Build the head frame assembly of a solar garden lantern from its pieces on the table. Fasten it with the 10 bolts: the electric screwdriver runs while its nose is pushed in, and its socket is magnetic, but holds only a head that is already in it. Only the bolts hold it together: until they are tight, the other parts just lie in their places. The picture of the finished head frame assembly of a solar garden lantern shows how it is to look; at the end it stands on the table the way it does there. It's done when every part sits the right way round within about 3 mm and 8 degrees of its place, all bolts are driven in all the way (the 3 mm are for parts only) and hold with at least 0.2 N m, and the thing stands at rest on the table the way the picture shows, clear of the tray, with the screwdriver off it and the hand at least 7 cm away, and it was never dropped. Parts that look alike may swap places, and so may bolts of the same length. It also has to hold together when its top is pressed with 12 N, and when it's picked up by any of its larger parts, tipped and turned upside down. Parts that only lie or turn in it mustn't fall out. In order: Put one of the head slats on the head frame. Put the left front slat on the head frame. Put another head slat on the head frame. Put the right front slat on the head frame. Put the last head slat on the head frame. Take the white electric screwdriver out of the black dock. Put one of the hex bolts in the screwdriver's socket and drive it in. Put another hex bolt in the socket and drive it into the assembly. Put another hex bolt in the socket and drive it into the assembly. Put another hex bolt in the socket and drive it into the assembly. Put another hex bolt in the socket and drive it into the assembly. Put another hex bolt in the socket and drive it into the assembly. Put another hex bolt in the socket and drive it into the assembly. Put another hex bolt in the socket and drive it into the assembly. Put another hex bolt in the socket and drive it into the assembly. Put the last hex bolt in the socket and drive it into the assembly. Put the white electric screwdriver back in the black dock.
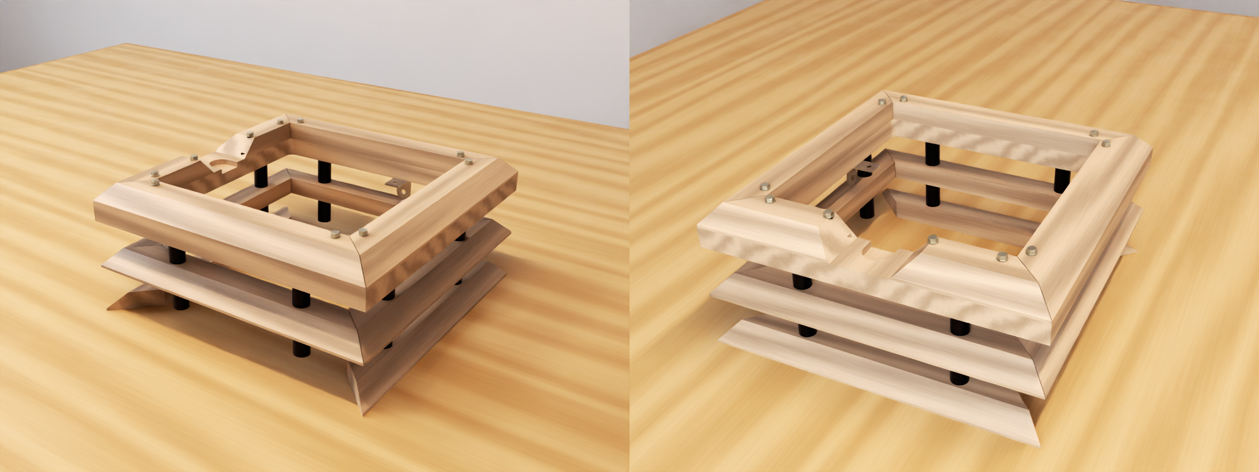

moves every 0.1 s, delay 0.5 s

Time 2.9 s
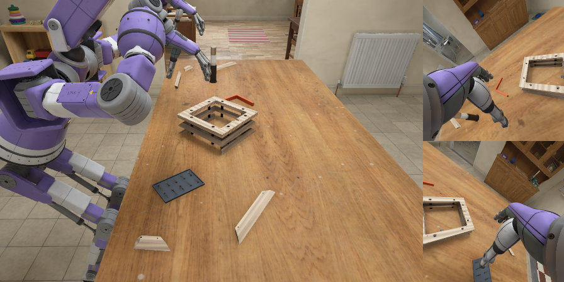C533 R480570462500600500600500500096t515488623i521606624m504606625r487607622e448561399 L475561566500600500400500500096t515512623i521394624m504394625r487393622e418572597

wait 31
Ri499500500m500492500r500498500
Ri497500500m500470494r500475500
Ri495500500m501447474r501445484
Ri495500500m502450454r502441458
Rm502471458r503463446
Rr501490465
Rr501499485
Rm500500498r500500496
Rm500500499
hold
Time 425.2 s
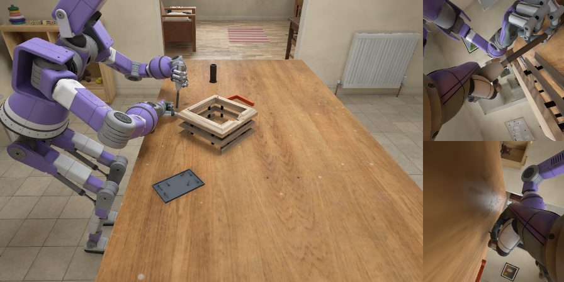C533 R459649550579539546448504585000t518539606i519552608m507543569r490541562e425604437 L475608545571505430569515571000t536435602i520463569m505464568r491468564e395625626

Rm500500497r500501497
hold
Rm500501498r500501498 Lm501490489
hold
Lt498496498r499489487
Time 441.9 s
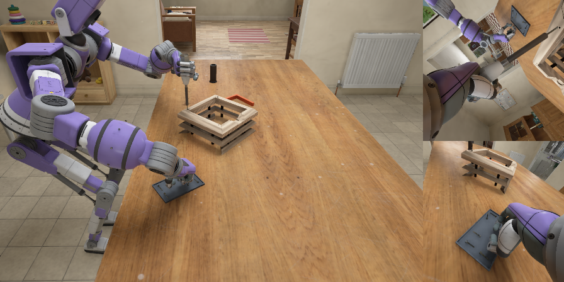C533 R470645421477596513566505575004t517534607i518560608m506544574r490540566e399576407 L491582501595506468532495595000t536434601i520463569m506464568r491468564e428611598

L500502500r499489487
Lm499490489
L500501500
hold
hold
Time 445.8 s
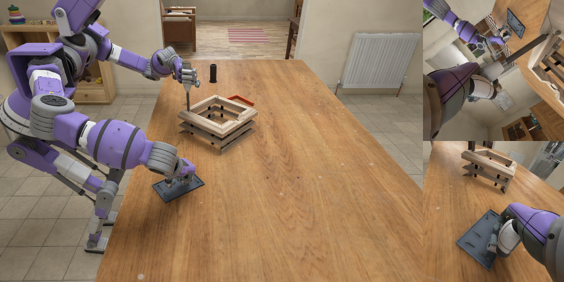C533 R470645421477596513566505575004t517534607i518560608m506544574r490540566e399576407 L491588501595507468532495595000t536435602i520463569m505464568r491468564e426613599

hold
Lr499489488
hold
Lt498495496m500490489e500502502
hold
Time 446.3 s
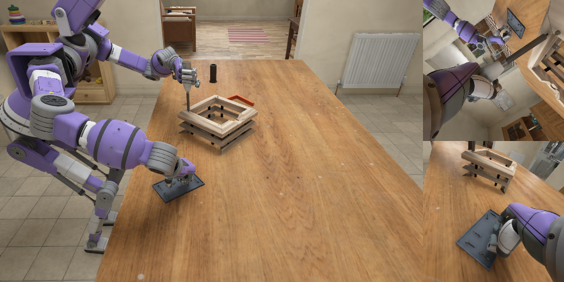C533 R470645421477596513566505575004t517534607i518560608m506544574r490540566e399576407 L491588501595507468532495595000t536435602i520463569m506464568r491468564e426614599

L500504500
hold
hold
hold
L500505499t498496498
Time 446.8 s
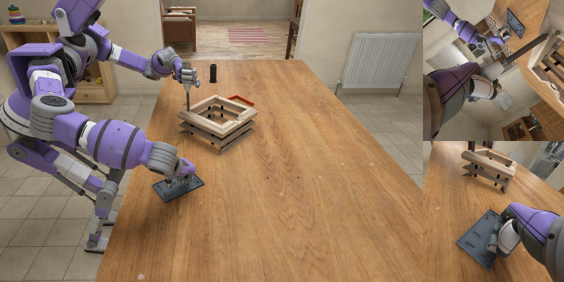C533 R470645421477596513566505575004t517534607i518560608m506544574r490540566e399577407 L491588501595507468532495595000t535434601i520463569m506464568r491468564e427613599

hold
hold
hold
Lm499490489
hold
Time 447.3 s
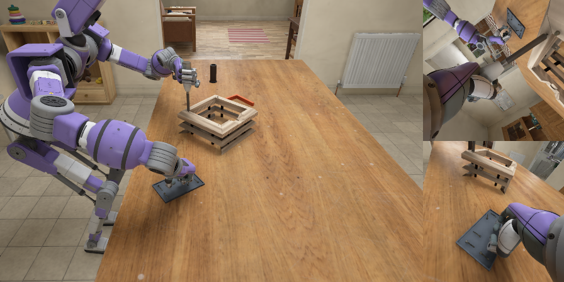C533 R470645421477596513566505575004t517534607i518560608m506544574r490540566e399577407 L491589501595507468532495595000t535434601i520463569m506464568r491468564e427613599

Li501493488
hold
R496502502 Lt499496498m500490489
R491505505500499500500 L500505500
R486508507500498500500 Lr499489487
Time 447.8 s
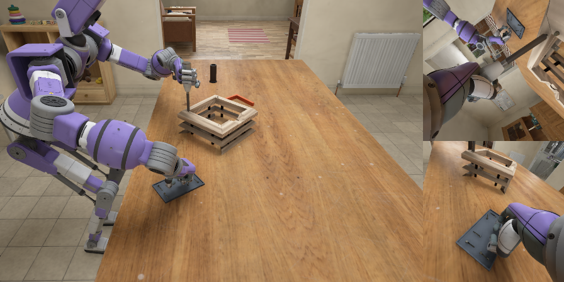C533 R470645421477596513566505575004t517534607i518560608m506544574r490540566e399577407 L491589501595507468532495595000t535435601i520463569m505464568r491468564e427613599

R483510508500498500500e487498494
R486511507
R493509504500499500500 Lm501490489
R497509502
R500507501
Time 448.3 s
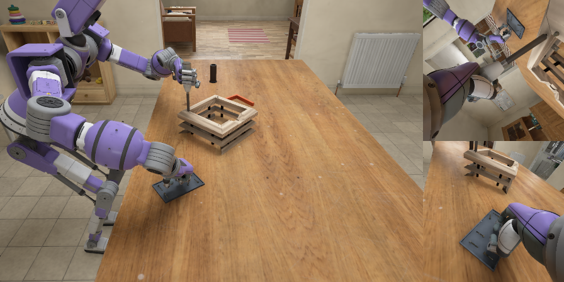C533 R466647423477597513565505576004t517534607i518560608m506544574r490540566e396577405 L491589501595507468532495595000t536435602i520463569m505464568r491468564e427614599

R500506500 Li502493488
R500504500
L500505499
hold
Lm500490489
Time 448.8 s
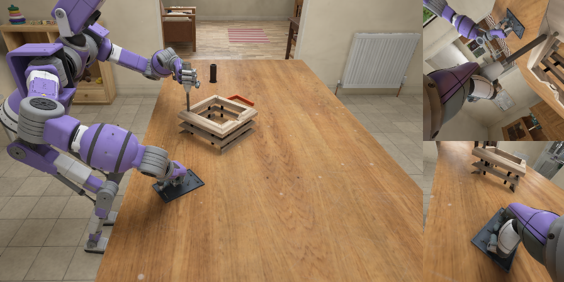C533 R462652425477597512564505577004t517534607i518560608m506544574r490540566e393577404 L491589501595507468532495595000t536435602i520463569m506464568r491468564e426613599

hold
hold
R499502499
hold
Rt500504500i500496501
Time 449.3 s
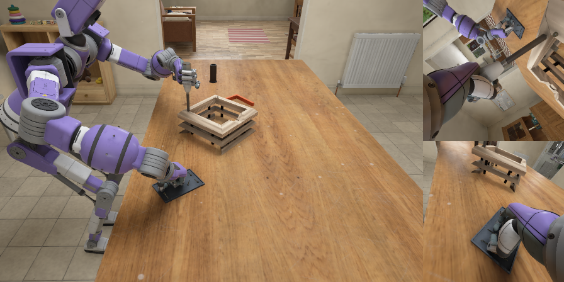C533 R462652425477597513564505577003t517534607i518560607m506544574r490540566e393577404 L491589501595507468532495595000t536435602i520463569m506464568r491468564e426614599

hold
Rt500504500i500495500 L501505500
Ri501495500 Lt498495497
Ri501495500
Rt500501500 L500504499
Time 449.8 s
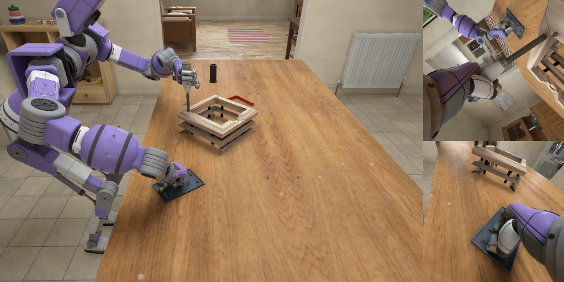C533 R462652425477597513564505577002t517535607i518559608m506544574r490540566e393577404 L491589501595507468532495595000t536435602i520463569m506464568r491468564e426614599

Rt500503500
Rt500500499i500499499m500500499 L500505499r499489488
Rt500502498i500498498m500500497r500500497
hold
R500500500t500503499i500497499m500500497r500500497
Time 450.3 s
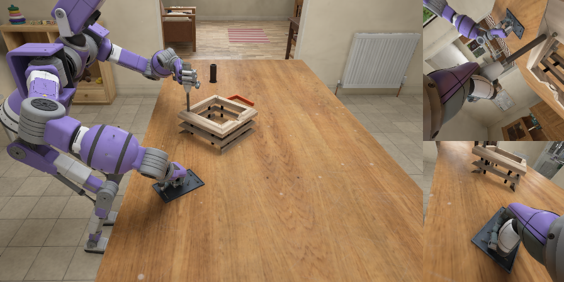C533 R462652425477597513564505577000t518539606i520552608m506544574r490540566e393577404 L491589501595507468532495595000t536435602i520463569m506464568r491468564e426614599

R500499500m500500497r500500497 Lm499490489
R500496500m500500497
R500492500m500500497r500501498
R501491500m500500497r500501498 Lm500490489
R501495500
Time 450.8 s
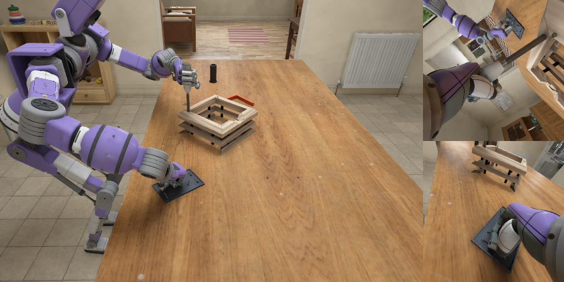C533 R462652425477597512564505577000t517539606i519552607m506544571r490540563e393577404 L491590501595507468532495595000t536435602i520463569m506464568r491468564e426614599

Rr500501499 Li501492489
hold
hold
R500500500
hold
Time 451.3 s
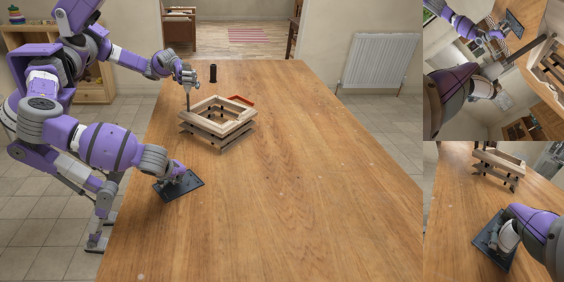C533 R462649425477597512564505577000t517539606i519552608m506544567r490541559e392576404 L491590501595507469532495595000t536435602i520463569m505464568r491468564e426614599

Rt501502499 L500505500m501490490
Lr500489488
Rt500501500m500500501r500500501
Ri501498499
Rm500500502r500499502
Ri500498499
Lm500490489
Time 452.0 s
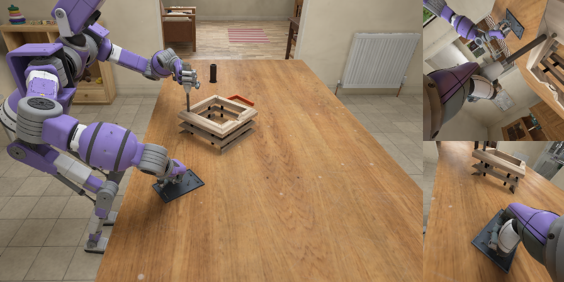C533 R462649425477597512564505577000t518539606i519552608m506544566r490542559e392576404 L491590501595507468532495595000t535435602i520463569m506464568r491468564e426614599

Rm500500501r500500501 Li502493488
hold
Rm500500501
hold
Rm500500501 L500503500r499489487
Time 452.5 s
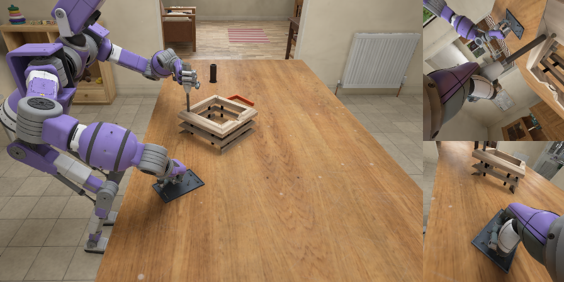C533 R462649425477597512564505577000t517539606i519552608m506544568r490541561e392576404 L491590501595507468532495595000t535435602i520463569m506464569r491468564e426614599

L500501501499498499500
L499499501499497499500
L499498501500497500500
Rt500501500r500500501 L499497501500497500500
L499496501499497500500
L499494501
L499493500
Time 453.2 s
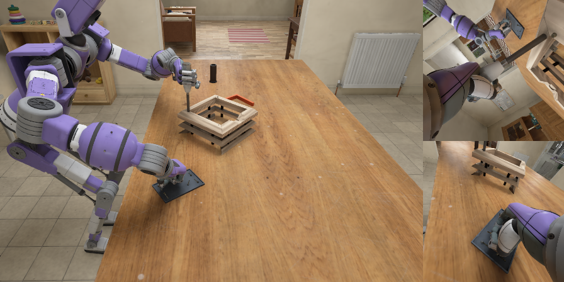C533 R462649425477597512564505577000t517539606i519552608m506544570r490541562e392576404 L491589501595507470531495595000t535435602i520463569m506464568r491468564e426615599

L500496500
hold
hold
hold
Lm499490489
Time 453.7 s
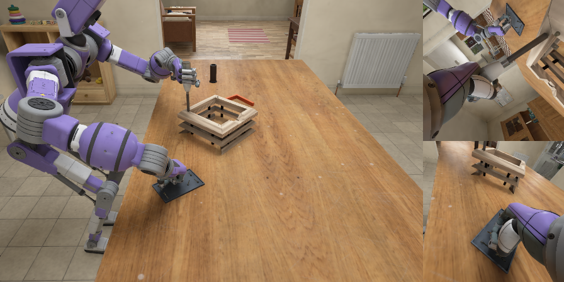C533 R462649425477597512564505577000t517539606i519552608m506544570r490541562e392576404 L491587502596506473527496596000t535435602i520463569m506464568r491468564e426616597

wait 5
Lr498489488
Lm500490489
hold
hold
hold
Li501493488r499489487
hold
Lm501490489
hold
hold
Lr500489487
hold
hold
hold
hold
Lm500491489
hold
hold
Lm499490489r499489487
hold
hold
hold
Li502493488
hold
hold
hold
hold
Lm500490489r498489488
hold
hold
R500498501500500499500
R500495505499498498500 L500498500
R499490512498496497500 L499497500
R498486521496494495500 L499496502m501490489r499489487
R498483529495492492500 L498494503500501500500
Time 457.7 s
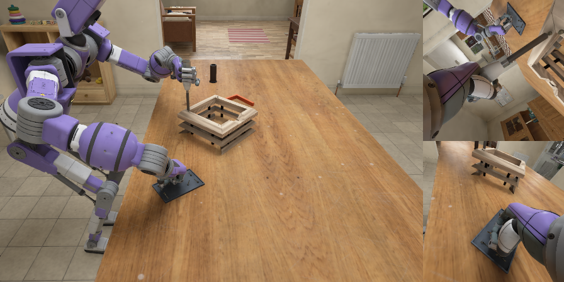C533 R462649425477596512564505577000t517539606i519552608m506544570r490541562e392576404 L491587502596506473527496596000t535435602i520463569m505464568r490468564e426615597

R497480538494490490500 L498493505500502500500i501493488
R496478544493488489500 L497493508499503501500
R496479546493486488500e498492500 L496494513499503501500
R497481546494486487500 L495495517499504501500e495491523
R497482547495486486500e506492502 L494496520498506502500m500490489r500489487
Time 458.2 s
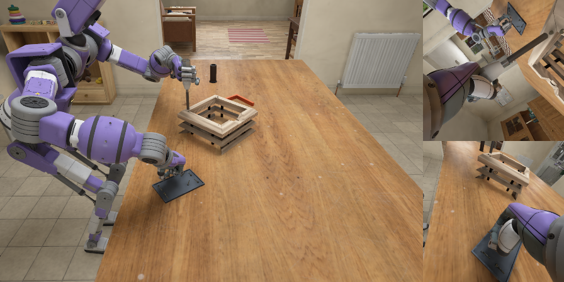C533 R462643435486599504556505583000t517539606i519552608m506544570r490541562e389575403 L491585503596506472528496596000t536435602i520463569m506464568r491468564e426614598

R496482546495486486500 L493498521498506502500e491489530
R496481546496487486500e511489504 L493496522498507501500
R495485545497486486500 L493503522498507502500e487486531
R497483545498486485500e515490507 L494501522497506501500m499490489
R495486544498486486500 L494505520498506502500
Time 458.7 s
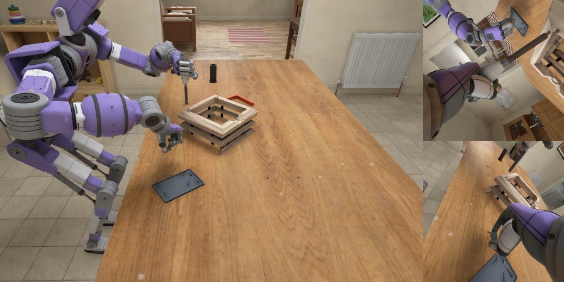C533 R462633457507599491537505593000t517539607i519552608m506544570r490541562e388572403 L488584510594507466534498594000t535435602i520463569m506464568r491468564e424610608

R495484545499486485500 L495502520498506501500
R495486543500487485500 L495505519499505502500
R496485545500486485500e522491513 L495507519499505502500
R497488544501486485500 L494507519498506502500r499489488
R498492544502486485500 L494508520498507502500
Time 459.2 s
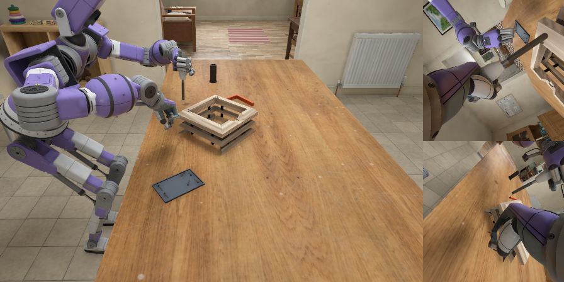C533 R461623483538592491512505599000t517539607i519552608m506544570r490541562e396567406 L484584522589506454546503589000t535435602i520463569m505464568r491468564e417602624

R499499543502487486500 L493508521498507501500
R498508541502488487500 L493509522498507501500e483515504
R497514539503488487500 L492509524498507502500m500490489
R496519536504488488500 L493509524498507502500r498489487
R495522534504489488500 L493510521498507502500
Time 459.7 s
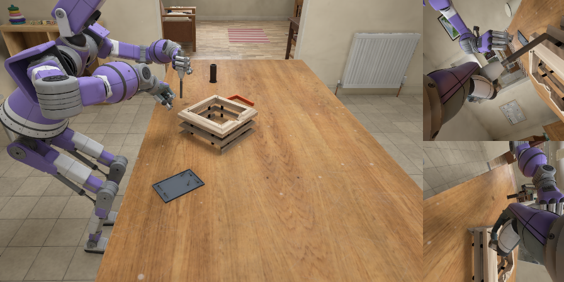C533 R461617505561579502490505599000t517539607i519552608m506544570r490541562e408564413 L482587531584506446554507584000t535435602i520463569m505464568r491468564e409605629

R495524535505488488500 L493511518498506502500
R495525535506488488500e512538518 L494512514498505502500
R497527534506489488500 L495512510499504502500
R498530534505489489500 L496512507500503501500e494511496
R498529530505490490500 L497510503500502501500m501490489
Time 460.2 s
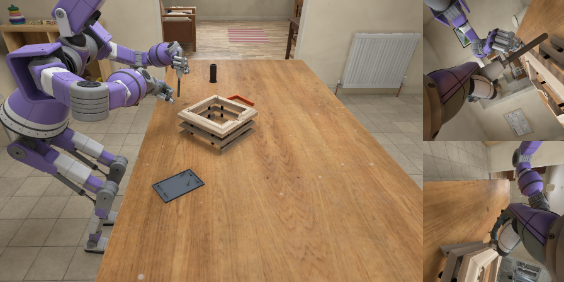C533 R460624526575563520470505595000t517539607i519552608m506544570r490541562e420576422 L478592542576505435564512576000t535435602i520463569m505464568r491468564e400613631

R498527523504492492500 L498510500
R499524514503495495500 L499508498
R500518507502497497500 L499507498i502493487r499489488
R500511503 L500505499
R500506500 L500503500
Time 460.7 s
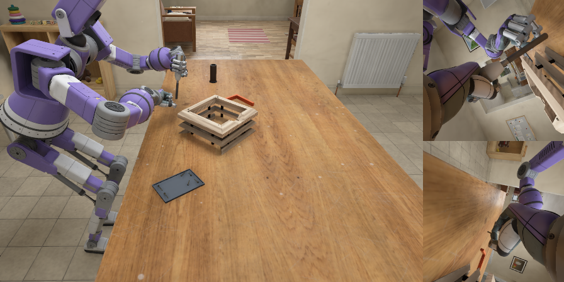C533 R459639547579543543451504587000t517539607i519552608m506544570r490541562e425596433 L475599548572505430568515571000t535435602i520463569m506464568r490468564e396618630

Lm500490489
Lt498498499
R500500500 Lt499499500
Lt499500500
Lr499489487
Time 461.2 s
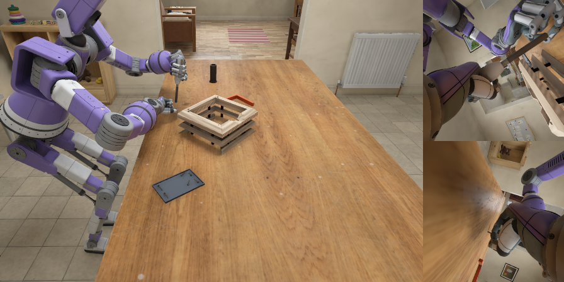C533 R459645550579539547448504585000t517539607i519552608m506544570r490541562e423605436 L475602547572505430568515571000t536435602i520463569m506464568r491468564e395620629

Lt498498499
Lt498497498i501493488
Lt498498499
Lt499498499m499490489
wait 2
R500501500 L500501499t498497499
R500504500 L500503498t498497498m500490489
R499505499 L500506497
R499504499 L499509496t498496498
R499504499 L499510495t498496498e498509493
R499504500 L499508496
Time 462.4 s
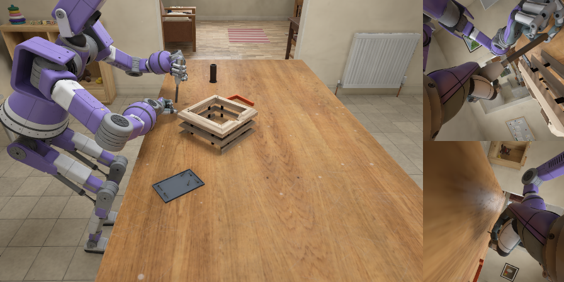C533 R459646550579539547448504585000t517539607i519552608m506544570r490541562e423606436 L475602547572505430568515571000t535436603i520463569m505464568r491468564e395620629

R499503500 L500506497
R500502500 L500505498m501490489
L499503499t498496497r500489488
Lt498495497
L500500500
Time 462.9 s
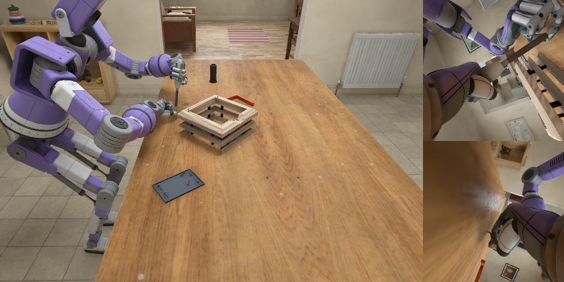C533 R458648549579539547448504585000t517539607i519551608m506544570r490541562e422607436 L474606545572505430568515571000t535436602i520463569m505464568r491468564e394623626

Li502492489
Lt499498499r499489488
Lt499499500m500490489
hold
hold
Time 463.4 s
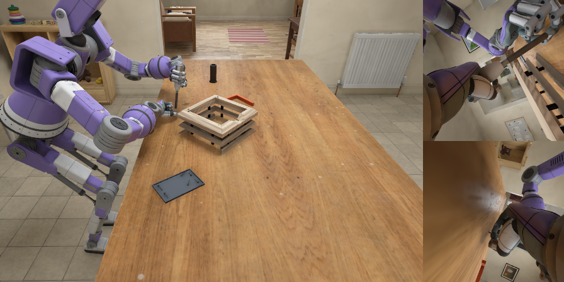C533 R458649549579539547448504585000t517539607i519552608m506544570r490541562e422608436 L474608544572505430568515571000t535435602i520463569m506464568r491468564e394624626

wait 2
Lr498489487
Rt500503499i501496498 Lm499490489
Rt500504498i501495497m500500498r500500498 Li501493488
Ri501495496m500500497r500500497 Lt499498499
Rt501505498i501494496m500500497
Rm500500497r500501497
Rm500500497
Rr500501497 Lt498497498m500490489
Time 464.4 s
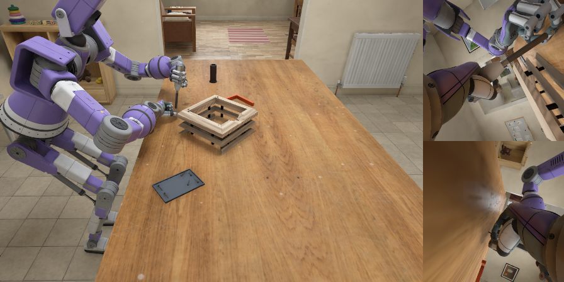C533 R458649549579539547448504585000t517539607i519551608m506544570r490541562e422608436 L474608544572505430568515571000t535436603i520463569m505464568r491468564e394624626

Rm500501498
Rr500501498
Rm500501499 Lt498497498
Lt498496498m501490489r499489488
hold
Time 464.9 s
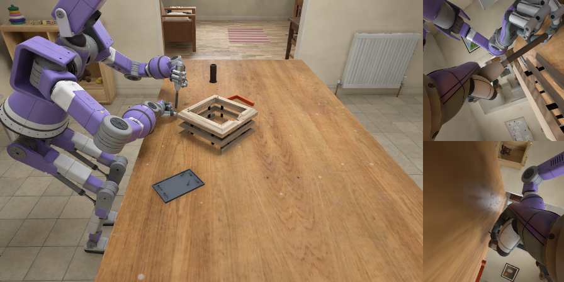C533 R458649549579539547448504585000t517539607i519551608m507544565r490542558e422608436 L474608544572505430568515571000t535436603i520463569m505464568r491468564e394624626

hold
hold
Lt498496497
Li501492489
Lt498495497
hold
hold
Lm500490489r500489487
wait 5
Li502493488r499489487
hold
L500500499t498495497m499490489
L500502497t499498499
L500503497t500499500
L500504499r498489487
L499504500t499499499
L499504500
L500503499t498498498
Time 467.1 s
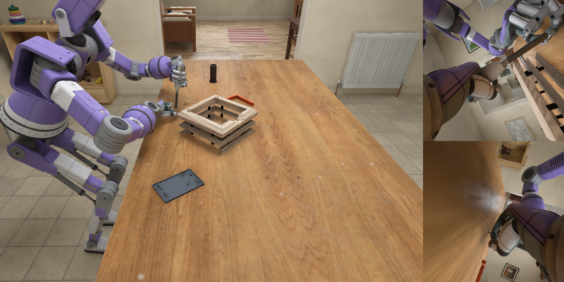C533 R458649549579539547448504585000t517539607i519551608m507545563r490543556e422608436 L474608544572505430568515571000t535435602i520463569m505464568r491468564e394624626

Rt500504498 L500502499t498497499m500490490
L500502498
L500503499
L500505499t498496498m501490489r499489488
L500506499
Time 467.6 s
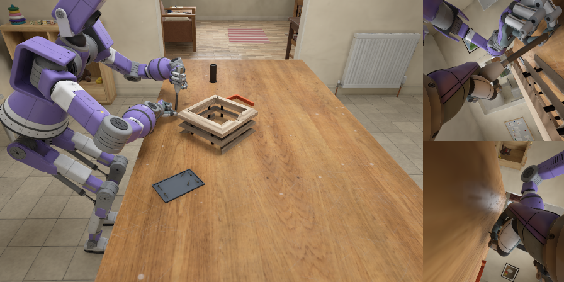C533 R458649549579539547448504585000t517539607i519551608m507545563r490543556e422608436 L474611543572505430568515571000t535436602i520463569m505464568r490468564e393625625

L499506498t499498499
L499505498
L499503499500500499500
Rt501504498 L499499500
L499496501r500489488
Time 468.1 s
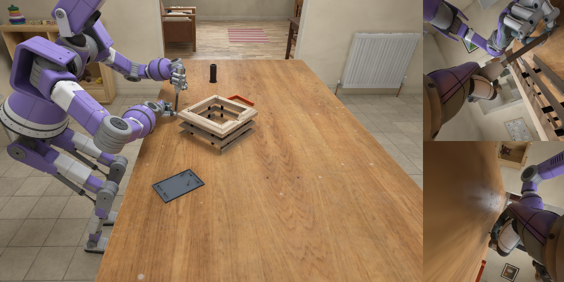C533 R458649549579539547448504585000t517539607i519551608m507545563r490543556e422608436 L474611543571506430568515571000t535436603i520463569m505464568r490468564e394625625

Rt501503499i501495496m500500501r500500501 L499494501i501492489
Rr500499502 L500493502
Rt501504499i502494496r500499501 L501493502
L501494501
Rm500500499r500501499 Lt499497498m500490489
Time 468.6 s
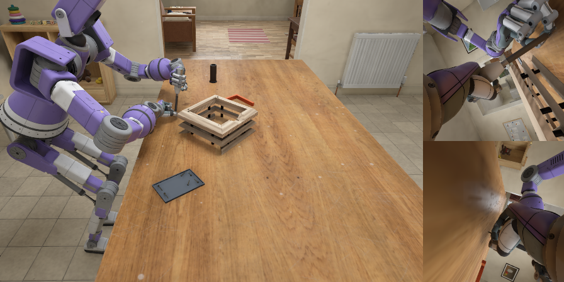C533 R458649549579539547448504585000t517539606i519551608m507545563r490543556e422608436 L474612543571507430569514571000t535437603i520463569m506464568r491468564e394625625

Rt501506497i499496498 Lr499489487
Ri498497498 L500499500
Lt499496498
Ri500496497 Lm499490489
hold
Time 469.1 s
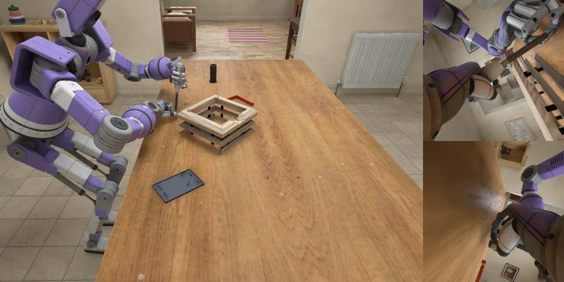C533 R458649549579539547448504585000t517539607i522549607m507545564r490542557e422608436 L474609543571505430569515571000t535437603i520463569m506464568r491468564e394625625

Lt498496497r498489487
hold
Lt498495497
L500497500
L500494501m500490489
